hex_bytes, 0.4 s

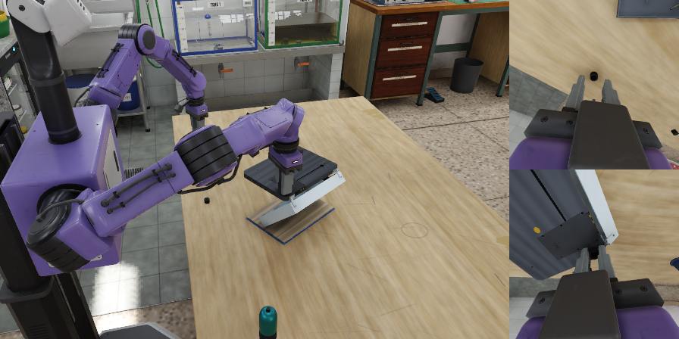R 71 640 893, 0 100 0, 45 0 -89, 18. L -240 764 1463, 0 100 -1, 62 0 -78, 34. Base. Camera 827, -1 55 84, 100 1 0

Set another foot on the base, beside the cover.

7F7802830800800800DF4800800800800800800A46800800800
